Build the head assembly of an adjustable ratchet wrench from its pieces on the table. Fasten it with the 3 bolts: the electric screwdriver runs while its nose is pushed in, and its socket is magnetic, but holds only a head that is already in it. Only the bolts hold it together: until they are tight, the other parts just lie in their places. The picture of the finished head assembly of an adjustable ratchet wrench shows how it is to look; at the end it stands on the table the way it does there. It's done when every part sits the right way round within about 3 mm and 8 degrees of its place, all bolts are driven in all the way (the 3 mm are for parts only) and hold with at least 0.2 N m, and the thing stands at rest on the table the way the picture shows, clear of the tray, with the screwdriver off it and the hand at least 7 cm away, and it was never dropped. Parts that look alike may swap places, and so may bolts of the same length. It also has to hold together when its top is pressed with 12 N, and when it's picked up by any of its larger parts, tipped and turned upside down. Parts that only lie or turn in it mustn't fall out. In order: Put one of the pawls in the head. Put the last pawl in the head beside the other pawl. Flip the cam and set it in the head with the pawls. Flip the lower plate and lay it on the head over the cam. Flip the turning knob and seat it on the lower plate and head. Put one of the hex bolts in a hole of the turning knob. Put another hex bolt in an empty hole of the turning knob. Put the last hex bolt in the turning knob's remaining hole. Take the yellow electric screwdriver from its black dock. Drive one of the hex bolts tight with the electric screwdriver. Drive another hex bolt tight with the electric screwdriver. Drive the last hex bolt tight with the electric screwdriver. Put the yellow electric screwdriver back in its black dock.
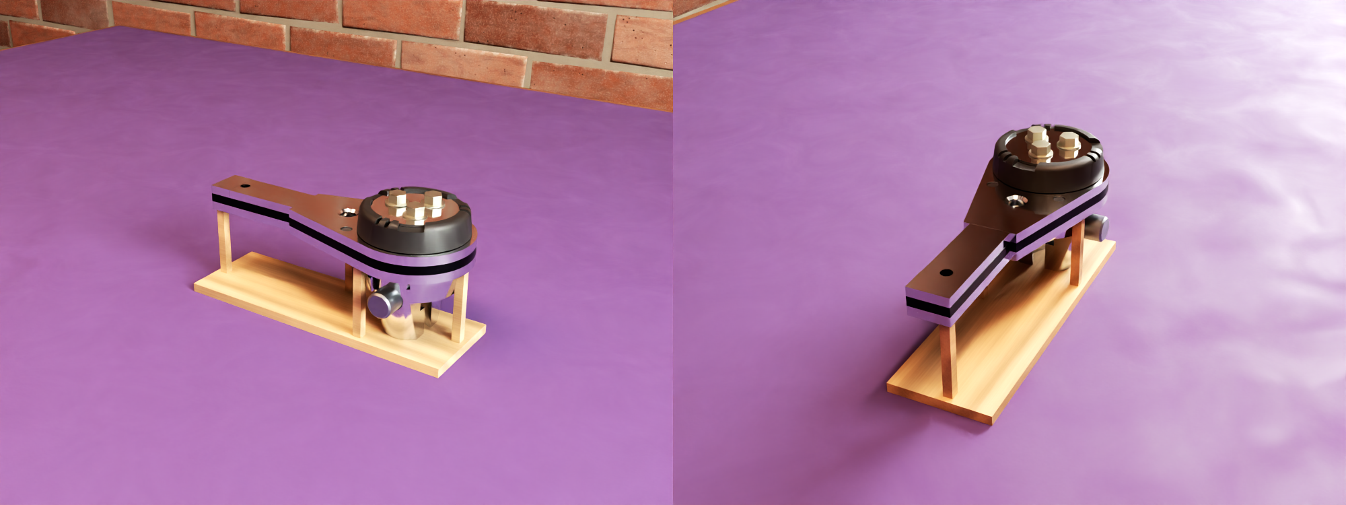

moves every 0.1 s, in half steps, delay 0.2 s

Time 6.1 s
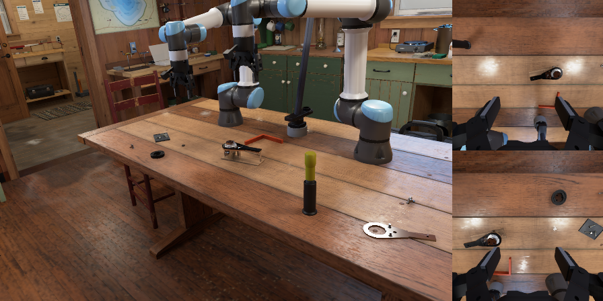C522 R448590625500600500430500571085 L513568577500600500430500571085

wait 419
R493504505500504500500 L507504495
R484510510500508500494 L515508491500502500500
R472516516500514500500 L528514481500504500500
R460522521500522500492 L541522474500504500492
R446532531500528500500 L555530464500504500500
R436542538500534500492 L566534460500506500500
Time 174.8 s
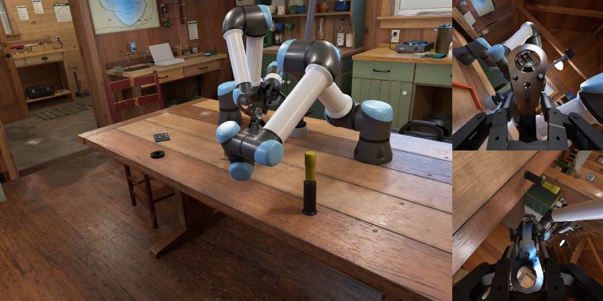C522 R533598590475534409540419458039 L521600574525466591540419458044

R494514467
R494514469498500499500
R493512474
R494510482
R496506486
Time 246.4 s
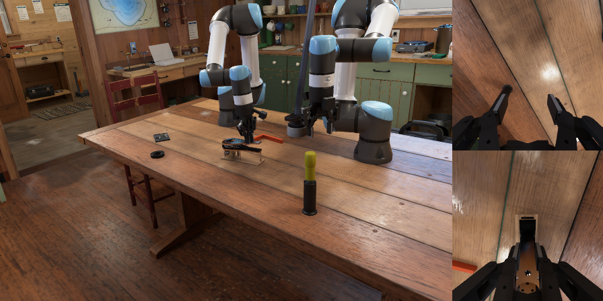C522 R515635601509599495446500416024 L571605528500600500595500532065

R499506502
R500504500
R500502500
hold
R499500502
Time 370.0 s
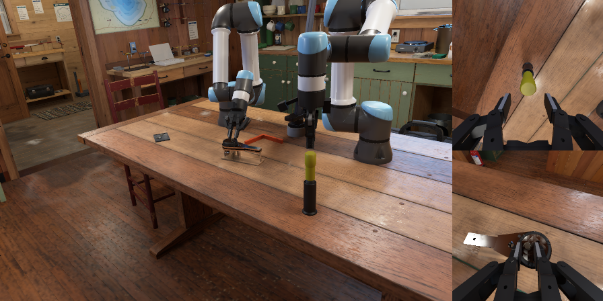C522 R498633615474575439409501541021 L556599496500600500527500596056

R489462504502500501500
R478464508507502503500
R460474514515504504500
R444486521521506506500
R430504533525508507500
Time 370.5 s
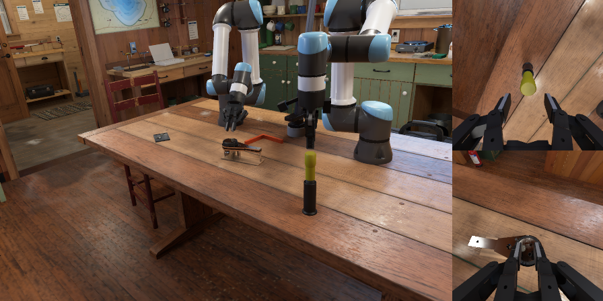C522 R494624616472577442409498541021 L556599496500600500527500596056

R419516540529510508500
R412522545533510506500
R410524551536510506500
R413522553536508503500
R413520556534508502500
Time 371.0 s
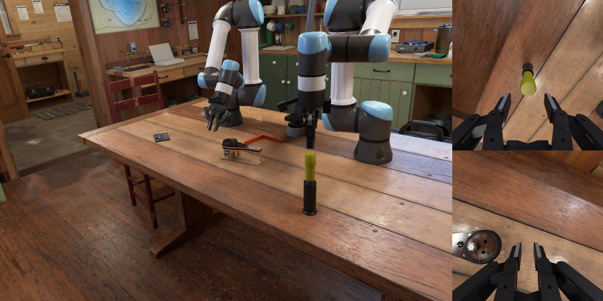C522 R473627626464587466413482545021 L556599496500600500527500596056

R412520560534508499500
R412520560535506498500
R416518563535506495500
R418518570535506492506
R421516572534506489500
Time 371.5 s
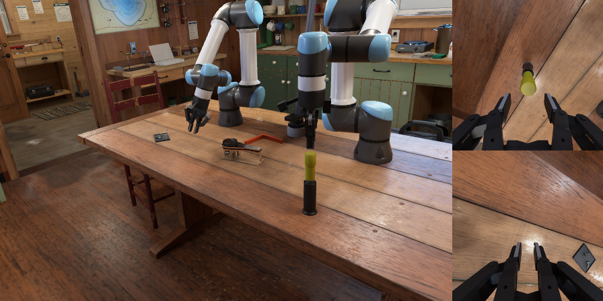C522 R450633642464593497415469542021 L556599496500600500527500596056

R424514575534504486500
R430510574533504485500
R431510575531504484500
R432510581529502480500
R433508582529502477500
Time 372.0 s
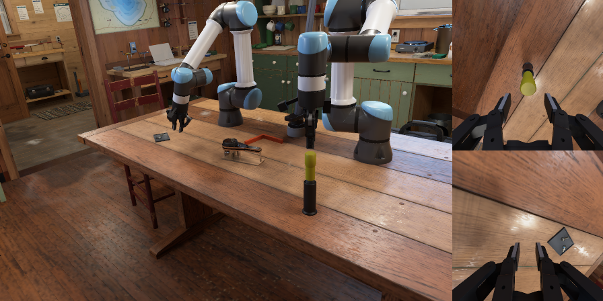C522 R429636662477594527412468536027 L556599496500600500527500596056

R436508582527504476500
R436508585527504473500
R439508585524502470500
R443510583521502471500
R450514575517502473500
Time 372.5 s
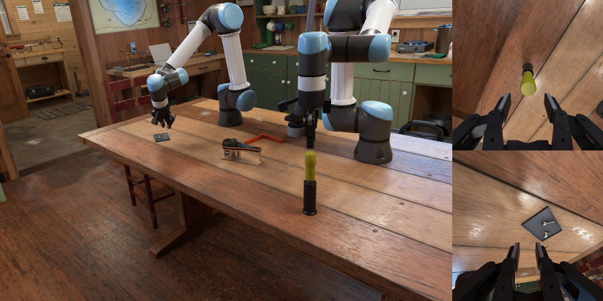C522 R411638685500587549407482532027 L556599496500600500527500596056

R458520564515502476500
R472528544511500483500
R483534530507500488500
R491534518
R497534507
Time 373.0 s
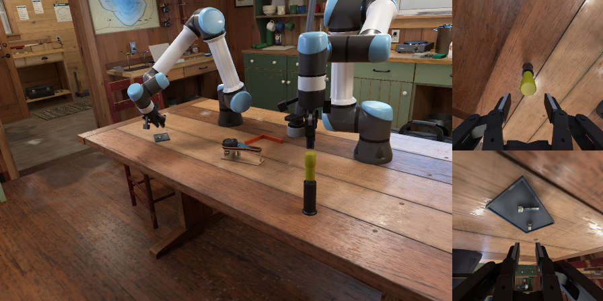C522 R401644702519578559405499532027 L556599496500600500527500596056

R499526502
R500518500
R500508500500500500500
hold
hold
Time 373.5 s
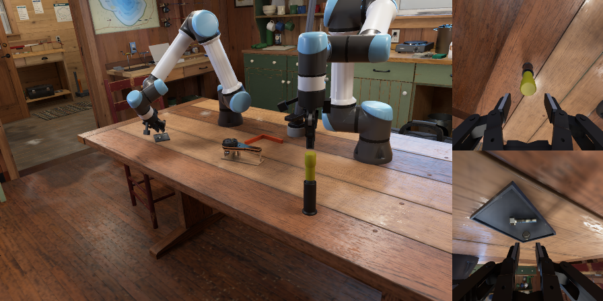C522 R400651704520577560405500532027 L556599496500600500527500596056

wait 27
R501504498
R501508498
R500510500500498500500
R500508500
R500508500
R500506500
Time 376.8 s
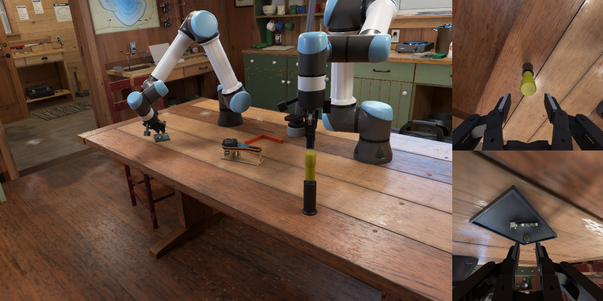C522 R400652704520577560405500532027 L556599496500600500527500596056

R502506501
R503506500
R500506500
R498504499
R500502500
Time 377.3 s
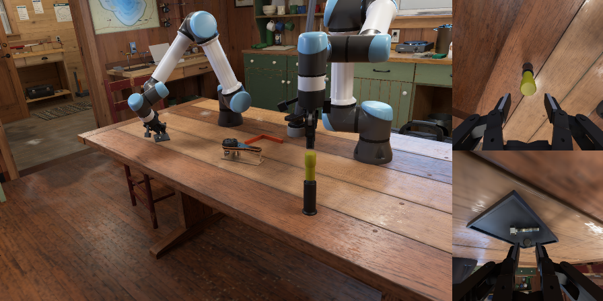C522 R400654704520577560405500531027 L556599496500600500527500596056

hold
R500500500500500500482
hold
hold
hold
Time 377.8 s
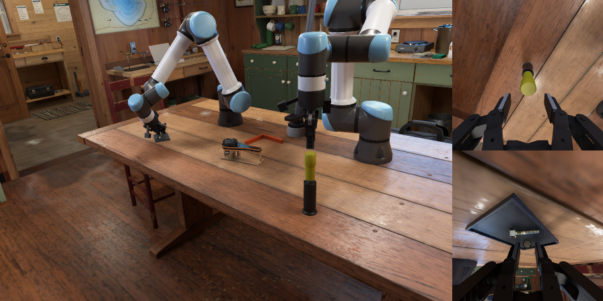C522 R400655704520577560405500531015 L556599496500600500527500596056

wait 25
R500496500
R500490500
R501480498
R501466498
R508458491497500500500
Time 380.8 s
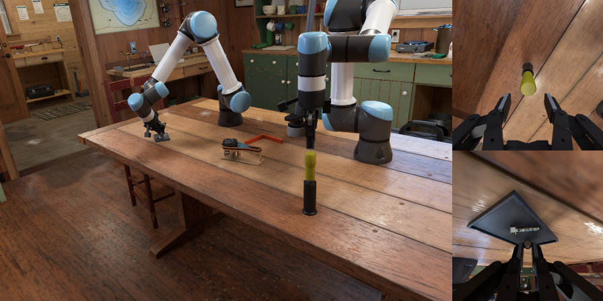C522 R400653704520577560405500531014 L556599496500600500527500596056

R516454480493498499500
R528460466486496499500
R539472452480494499500
R550482438474492497500
R562490424468490498500
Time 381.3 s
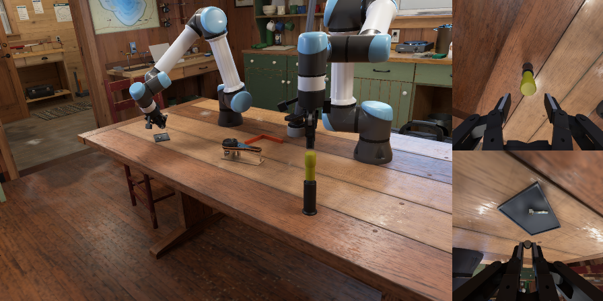C522 R405642698518582554404502529014 L556599496500600500527500596056

R566496422466488498500
R566496419464486497500
R568494416463486495500
R570492417463486495500
R572490417461484497500
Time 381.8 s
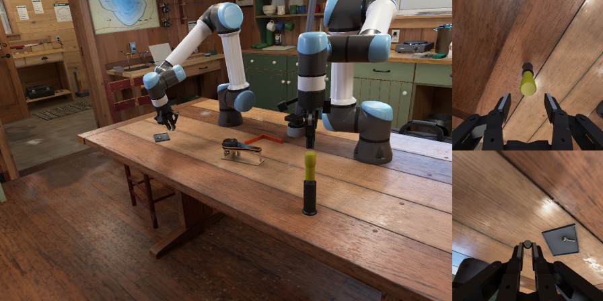C522 R422640677515594530402511515014 L556599496500600500527500596056

R576490420463482495500
R579488422461482494500
R577486424461482494500
R576482428461480494500
R578480432464478494500
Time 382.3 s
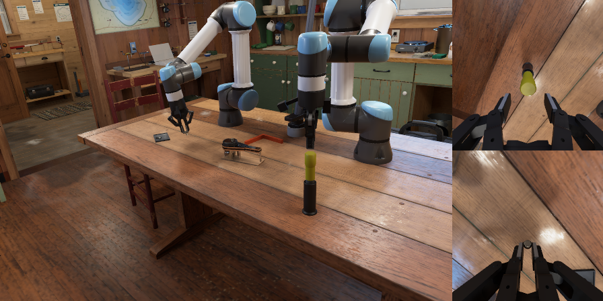C522 R442637655516599500401516494014 L556599496500600500527500596056

R580478433464478494500
R585474433462478493500
R587472437462476493500
R585470440462476493500
R587470444462476493500
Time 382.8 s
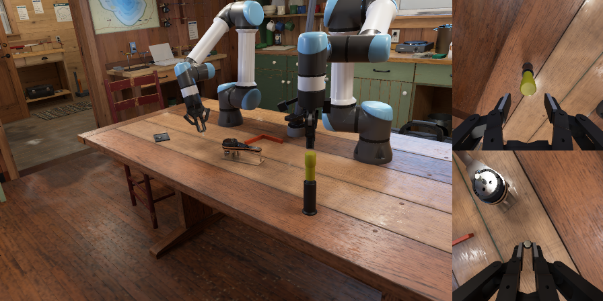C522 R464631636523593472406514469014 L556599496500600500527500596056

R586470448464476494500
R579476456467478494500
R565488465472480493500
R546504475479486494500
R529518483485492496500
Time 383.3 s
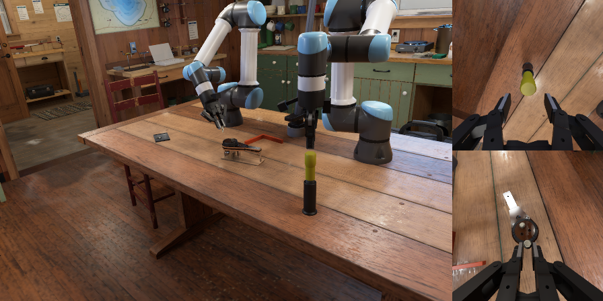C522 R487623622536580451416505446014 L556599496500600500527500596056

R515526491
R504528498497498497500
R500524500
R500516500500500500500
R500508500
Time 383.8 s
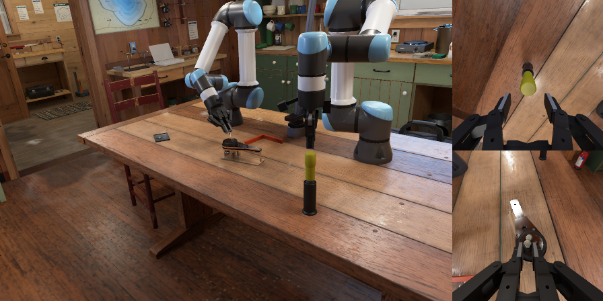C522 R492629619541574447420502441014 L556599496500600500527500596056

hold
hold
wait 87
R498502499
R498504499
R500504500500500503500
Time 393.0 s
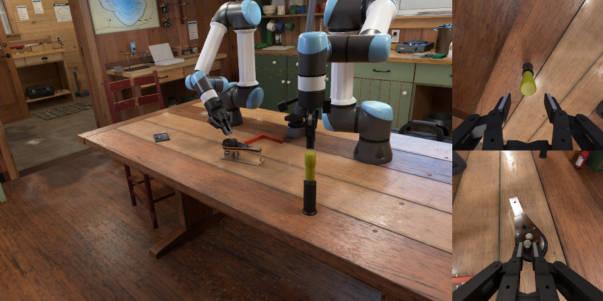C522 R493630619541574447419502441014 L556599496500600500527500596056

hold
R500504500
R500506500
R500506500
R500506500
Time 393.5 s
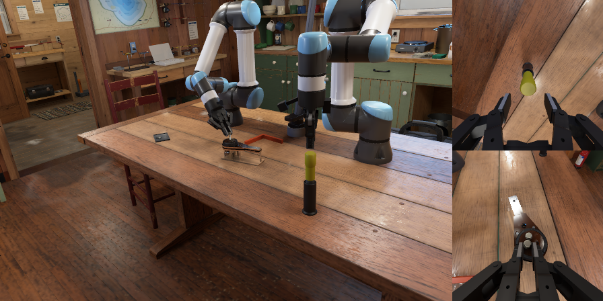C522 R492632619540575447419501441014 L556599496500600500527500596056

R500506500
R500506500
hold
R500504500
R500506500
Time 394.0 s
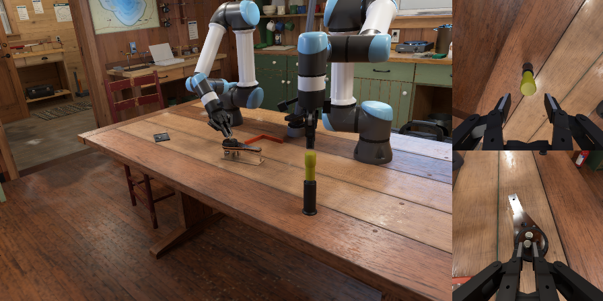C522 R492633619540575447419501441014 L556599496500600500527500596056

hold
R500502500
hold
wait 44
R500500500500500500514
R500500500500500500507
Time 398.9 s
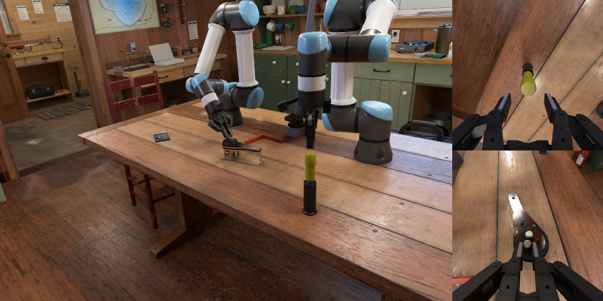C522 R492634619540575447419501441014 L556599496500600500527500596056

hold
hold
hold
hold
hold
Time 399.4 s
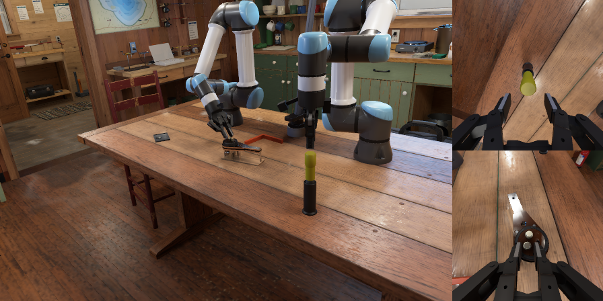C522 R492634619540575447419501441021 L556599496500600500527500596056

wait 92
R500498500
R500492500
R500484500
R500474500
R496466502499500502500
R486464504501498506500
R476470511503498513500
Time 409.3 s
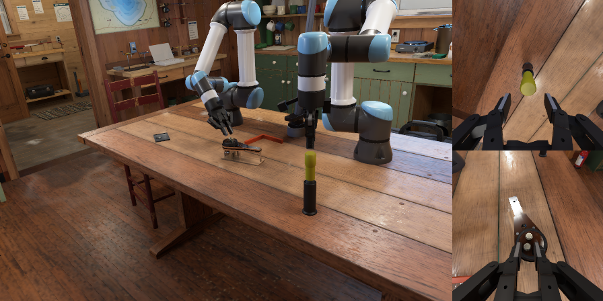C522 R492630619540575447419501441021 L556599496500600500527500596056

R461480520503498518500
R443494529504498527500
R427510536506496533500
R418522544509494536500
R414528549511494537500
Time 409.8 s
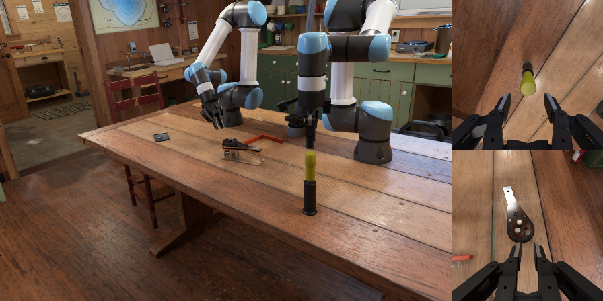C522 R481625625527581449422488439021 L556599496500600500527500596056

R413528550513496539500
R413528550515496538500
R414528552517494537500
R413524556519494536500
R412522560522496536507
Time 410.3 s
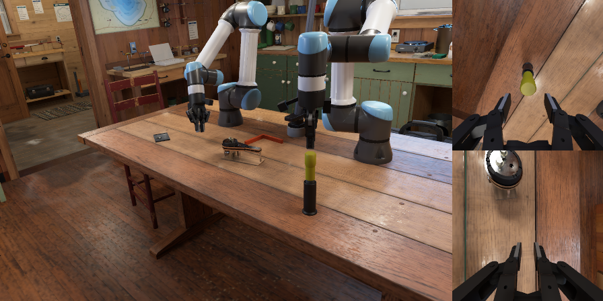C522 R458631638501591459433470432021 L556599496500600500527500596056

R416520563524496535500
R416520566525496533500
R420518567526496531500
R426516569529496528500
R425512573531496528500
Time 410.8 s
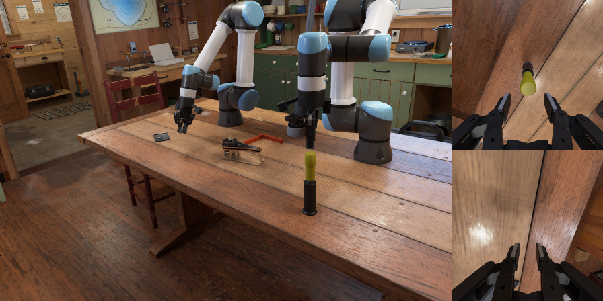C522 R435637655474594477446466422028 L556599496500600500527500596056

R424510575533498526500
R424508578535498523500
R428506576536498522500
R432504574535500521500
R442506569533500516500
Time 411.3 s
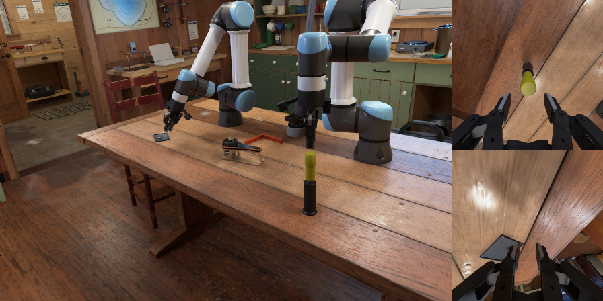C522 R414639675454589503456480412028 L556599496500600500527500596056

R452512559530502514500
R462522547525502510500
R476530530516500508500
R486534520511500506500
R495534509
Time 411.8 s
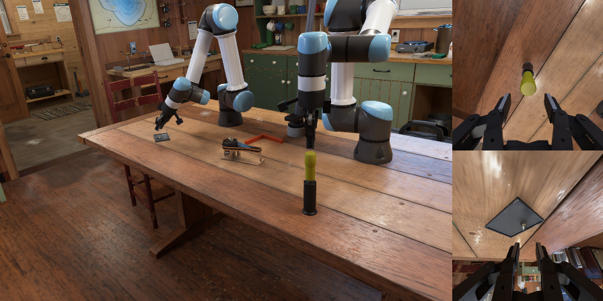C522 R401643691444579524458498409028 L556599496500600500527500596056

R500530503
R500522500
R498514499
hold
hold
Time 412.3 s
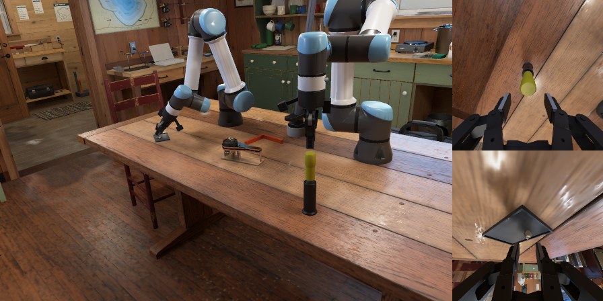C522 R400650693443577527458500409028 L556599496500600500527500596056

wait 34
R501504498500502500500
R501508498
R500510500500504500500
R500510500
R502508501
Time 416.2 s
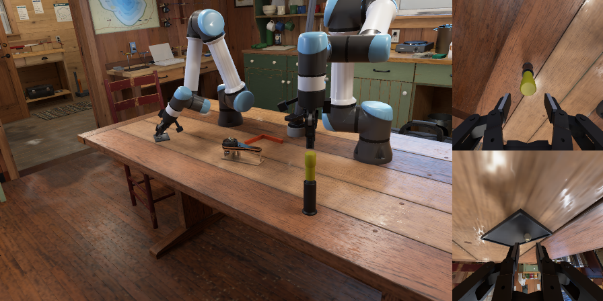C522 R400652692443577527457500410028 L556599496500600500527500596056

R502506501
R500504500
R500504500
R500506500
R500506500
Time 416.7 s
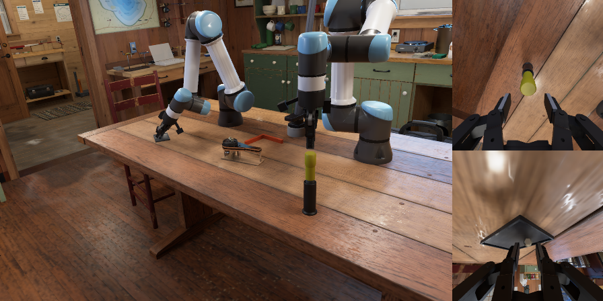C522 R400654693443577528455500410028 L556599496500600500527500596056

R500504500
hold
hold
R500500500500500500481
hold
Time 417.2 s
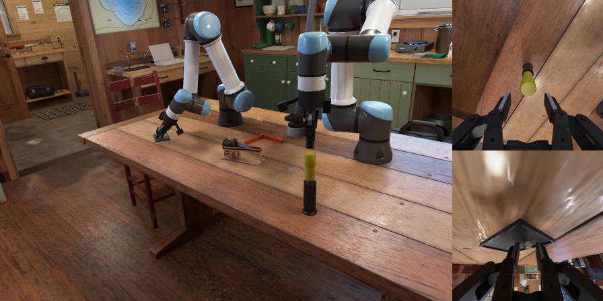C522 R400655693443577528455500410028 L556599496500600500527500596056

hold
hold
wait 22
R500498500
R500492500
R500482500
